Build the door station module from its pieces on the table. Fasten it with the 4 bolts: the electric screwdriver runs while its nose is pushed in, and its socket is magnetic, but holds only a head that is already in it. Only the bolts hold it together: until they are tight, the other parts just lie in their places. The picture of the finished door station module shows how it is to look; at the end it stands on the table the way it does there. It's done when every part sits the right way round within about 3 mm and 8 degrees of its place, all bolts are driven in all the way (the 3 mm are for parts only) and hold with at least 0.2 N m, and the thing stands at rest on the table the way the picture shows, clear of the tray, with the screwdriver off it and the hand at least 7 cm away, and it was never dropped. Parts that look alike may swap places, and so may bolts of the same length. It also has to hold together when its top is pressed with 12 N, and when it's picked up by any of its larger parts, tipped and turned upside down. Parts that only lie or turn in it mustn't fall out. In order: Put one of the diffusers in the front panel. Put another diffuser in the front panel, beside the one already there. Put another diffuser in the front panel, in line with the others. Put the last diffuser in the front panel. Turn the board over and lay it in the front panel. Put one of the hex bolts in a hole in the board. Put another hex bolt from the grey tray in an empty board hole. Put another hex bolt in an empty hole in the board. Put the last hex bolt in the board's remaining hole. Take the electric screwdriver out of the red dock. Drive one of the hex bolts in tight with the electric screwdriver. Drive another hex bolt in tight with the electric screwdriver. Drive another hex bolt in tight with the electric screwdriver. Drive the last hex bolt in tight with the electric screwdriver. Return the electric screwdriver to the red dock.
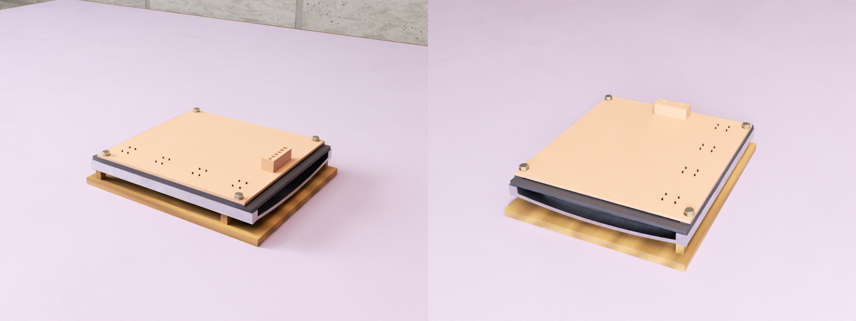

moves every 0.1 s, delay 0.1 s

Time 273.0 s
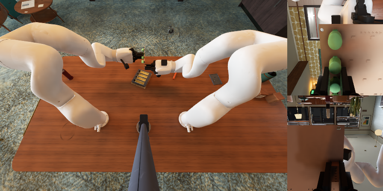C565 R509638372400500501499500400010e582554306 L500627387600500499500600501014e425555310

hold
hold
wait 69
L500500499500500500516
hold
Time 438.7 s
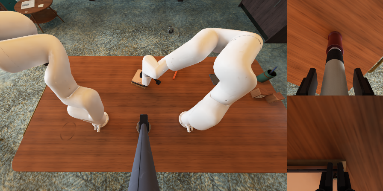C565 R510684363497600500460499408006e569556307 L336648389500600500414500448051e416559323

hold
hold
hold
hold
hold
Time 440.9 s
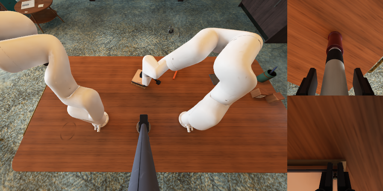C565 R510684363497600500460499408006e569556307 L336648389500600500414500448051e416559323

hold
hold
hold
hold
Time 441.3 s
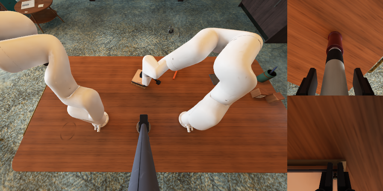C565 R510684363497600500460499408006e569556307 L336648389500600500414500448051e416559323

hold
hold
hold
hold
hold
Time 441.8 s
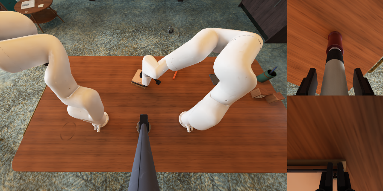C565 R510684363497600500460499408006e569556307 L336648389500600500414500448051e416559323

R499502500
hold
hold
hold
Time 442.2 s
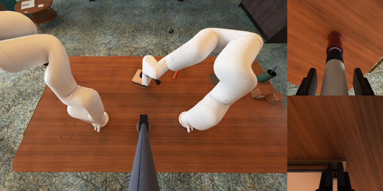C565 R510684363497600500460499408006e569556307 L336648389500600501414500448051e416559323

hold
hold
hold
hold
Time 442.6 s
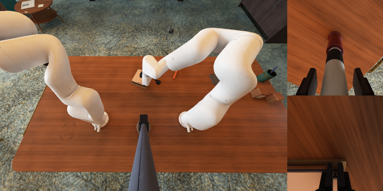C565 R510684363497600500460499408006e569556307 L336648389500600500414500448051e416559323

hold
hold
hold
hold
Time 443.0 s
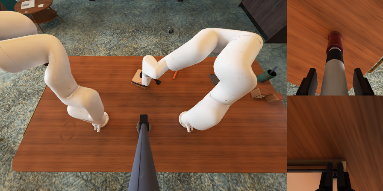C565 R510684363497600500460499408006e569556307 L336648389500600500414500448051e416559323

hold
hold
hold
hold
hold
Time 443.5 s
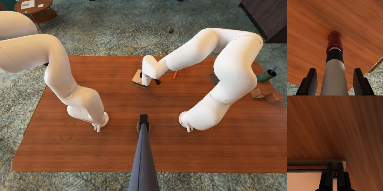C565 R510684363497600500460499408006e569556307 L336648389500600500414500448051e416559323

hold
hold
hold
hold
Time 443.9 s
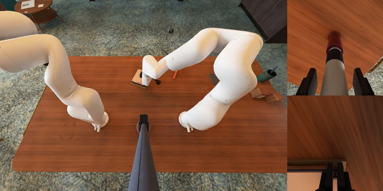C565 R509684363497600500460499408006e569556307 L336648389500600500414500448051e416559323

hold
hold
hold
hold
hold
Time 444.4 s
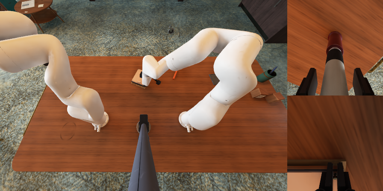C565 R509684363497600500460499408006e569556307 L336648389500600500414500448051e416559323

hold
hold
hold
hold
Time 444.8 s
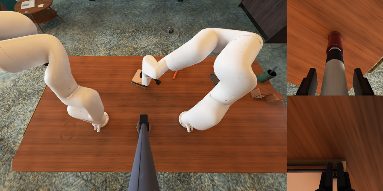C565 R509684363497600500460499408006e569556307 L336648389500600500414500448051e416559323

hold
hold
hold
hold
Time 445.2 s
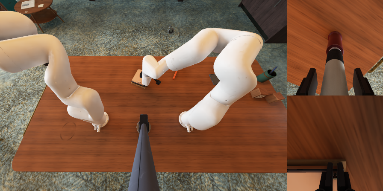C565 R509684363497600500460499408006e569556307 L336648389500600500414500448051e416559323

hold
hold
hold
hold
hold
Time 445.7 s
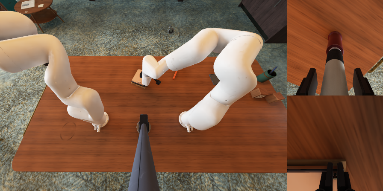C565 R509684363497600500460499408006e569556307 L336648389500600500414500448051e416559323

hold
hold
hold
hold
hold
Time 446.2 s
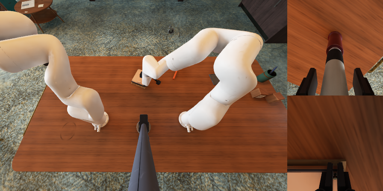C565 R509684363497600500460499408006e569556307 L336648389500600500414500448051e416559323

hold
hold
hold
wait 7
R500501500
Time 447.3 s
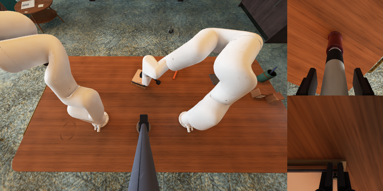C565 R509684363497600500460499408006e569556307 L336648389500600500414500448051e416559323

hold
R500500500
hold
hold
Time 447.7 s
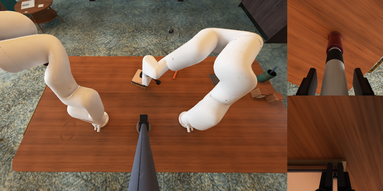C565 R509684363497600500460499408006e569556307 L336648389500600500414500448051e416559323

hold
hold
hold
hold
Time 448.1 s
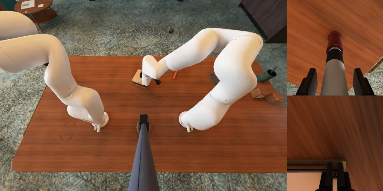C565 R509684363497600500460499408006e569556307 L336648389500600500414500448051e416559323

hold
hold
hold
hold
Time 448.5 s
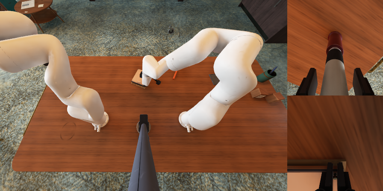C565 R509684363497600500460499408006e569556307 L336648389500600500414500448051e416559323

hold
hold
hold
hold
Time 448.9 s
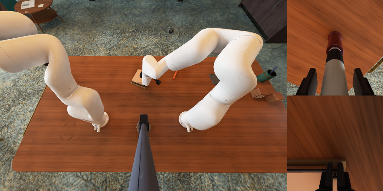C565 R509684363497600500460499408006e569556307 L336648389500600500414500448051e416559323

hold
hold
hold
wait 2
R500500500500500500514
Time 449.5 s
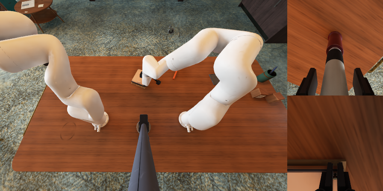C565 R509684363497600500460499408006e569556307 L336648389500600500414500448051e416559323

R500500500500500500509
hold
hold
hold
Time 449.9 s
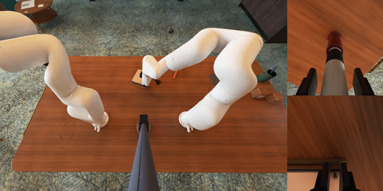C565 R509684363497600500460499408015e569556307 L336648389500600500414500448051e416559323

R500494500
R501485501
R504475504500498500500
R510471506500496500504
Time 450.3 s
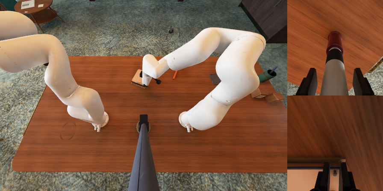C565 R510681363497600501460499408015e571556305 L336648389500600500414500448051e416559323

R519472511499493501500
R527478515498489501500
R532486518498485502500
R532490518499480503497
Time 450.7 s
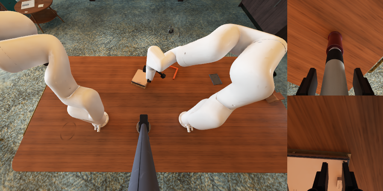C565 R517670368496600499470498405019e578554299 L336648389500600501414500448051e416559323

R535494519498476504500
R534496519498472504500
R533498519499470505500
R534499520500467506500
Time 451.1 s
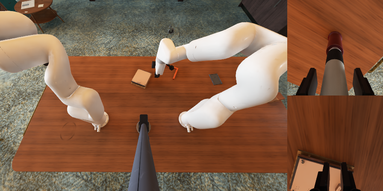C565 R531666375491599495504495400016e582553298 L336648389500600500414500448051e416559323

R534501519500467507500
R534501519500467507500
R534502518501468507500
R534501517502468508500
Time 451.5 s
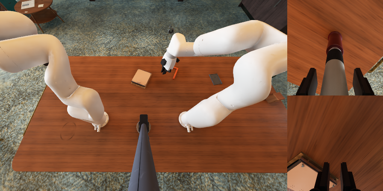C565 R546666384485598489551498414016e583554302 L336648389500600501414500448051e416559323

R537501516502468509500
R536501514502468509500
R537502514503468510500
R535502512503469510500
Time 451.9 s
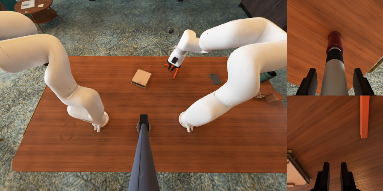C565 R561667390479596483585510447016e582555308 L336648389500600500414500448051e416559323

R538502510504468511500
R537501508504469512500
R539501507505469512500
R539501506505469512500
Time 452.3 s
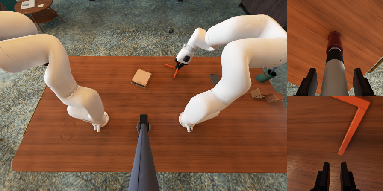C565 R577668395472593478596526491016e583557316 L336648389500600500414500448051e416559323

R538501505506470513500
R538502503506470513500
R538501502507471513500
R537502501507470514500
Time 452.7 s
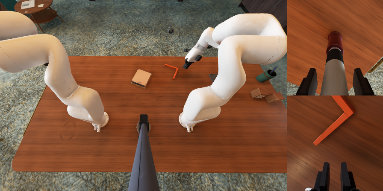C565 R594668397467590472583542536016e586561324 L336648389500600500414500448051e416559323

R540502499507471515500
R539501499508471515500
R538501497508472516500
R539502496508472516500
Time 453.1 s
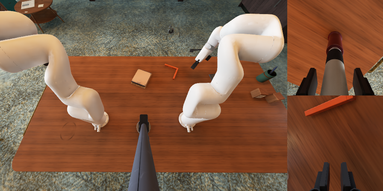C565 R610668396461586467549550572016e592566332 L336648389500600500414500448051e416559323

R540502495509473516500
R539501495510473517500
R539502494510473518500
R538503494510474518500
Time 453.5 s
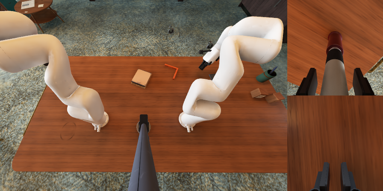C565 R627669394456581461503544590016e602572339 L336648389500600500414500448051e416559323

R538504494511475518500
R539505493511476518500
R538506493510479516500
R536506495509481514500
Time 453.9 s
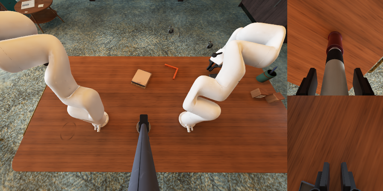C565 R644671391451575457460524588016e615582343 L336648389500600500414500448051e416559323

R537510494508484512500
R536514493506488510500
R531520496504492508500
R526526497503494505500e525541500
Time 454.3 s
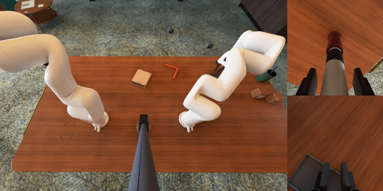C565 R660674388448572454437505578016e626596345 L336648389500600500414500448051e416559323

R515528497
R506523499
R500514502
R500507499500500500500 L500500500
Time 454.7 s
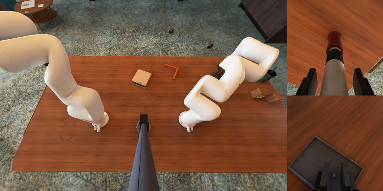C565 R667685388447571453433499574016e633608345 L336648389500600500414500448051e416559323

hold
hold
hold
hold
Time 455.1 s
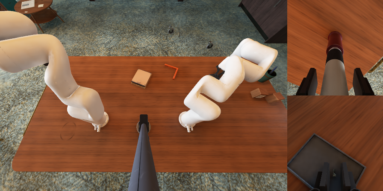C565 R667686387447571453433499574016e633609345 L336648389500600500414500448051e416559323

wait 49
R500500500500500500496
R500502499
R500504498500501500500
R500505498500501501506
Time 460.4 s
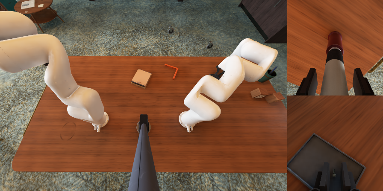C565 R667687387447571453433499574015e633609345 L336648389500600500414500448051e416559323

R501503500500500500515
R500503501
R500503501500500500500
R501504499
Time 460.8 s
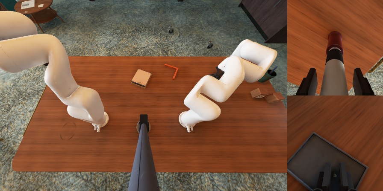C565 R667688387447571453433499575012e634609345 L336648389500600500414500448051e416559323

R500504499500500500493
R500500499
hold
hold
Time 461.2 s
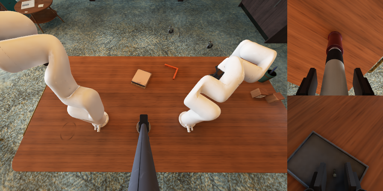C565 R667689387447571453433499575024e634610345 L336648389500600500414500448051e416559323

hold
hold
hold
R500500500500500500488
hold
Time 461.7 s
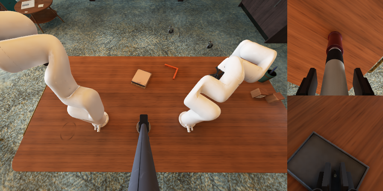C565 R667689387447571453433499575012e634610345 L336648389500600500414500448051e416559323

hold
hold
hold
hold
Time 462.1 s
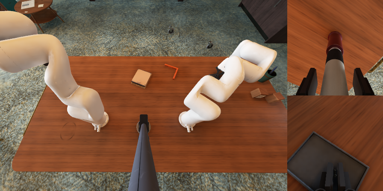C565 R667689387447571453433499575005e634610345 L336648389500600500414500448051e416559323

hold
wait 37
R500496500
R500488500
R497477502
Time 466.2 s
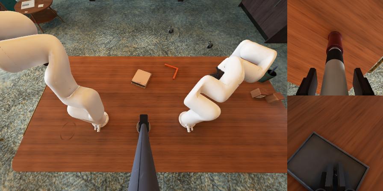C565 R667688387447571453433499575005e634609345 L336648389500600500414500448051e416559323

R491467504500500499500
R479465508500500498500
R466470513500501497500
R456479516500502496500
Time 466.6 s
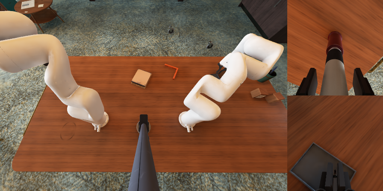C565 R663676389448572454434500575005e630600344 L336648389500600501414500448051e416559323

R453486517500503494500
R452489518501503492500
R449493520502504491500
R449495520502504490500
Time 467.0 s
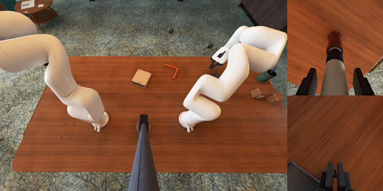C565 R643669396453576455437506577005e619585342 L336648389500600501414500448051e416559323

R450497520502505489500
R450498520502505489500
R450498519503505489500
R449499517503505490500
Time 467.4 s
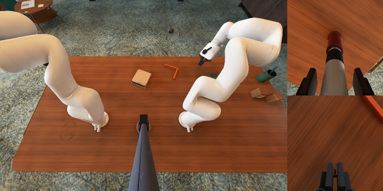C565 R621668405462583460444514582005e607575340 L336648389500600501414500448051e416559323

R449499516503505490500
R449500513502505490500
R447499511503506489500
R445499508503505489500
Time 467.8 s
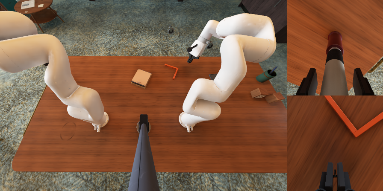C565 R600667412472590465453519586005e597570337 L336648389500600501414500448051e416559323

R448499505504505490500
R449500502504506491500
R445500500504506490500
R445500496504505490500
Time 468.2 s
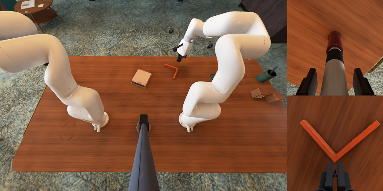C565 R577667414483594472464521591005e588566334 L336648389500600501414500448051e416559323

R449500493504505490500
R449499491504506491500
R446500487504506491500
R449500485505506490500
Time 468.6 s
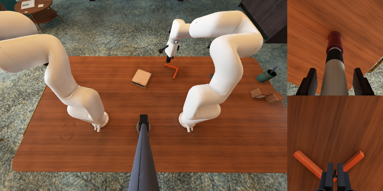C565 R554667412495597477475521594005e580564331 L336648389500600501414500448051e416559323

R451499483505506491500
R450498480505506491500
R452498479505505491500
R452500477505505491500
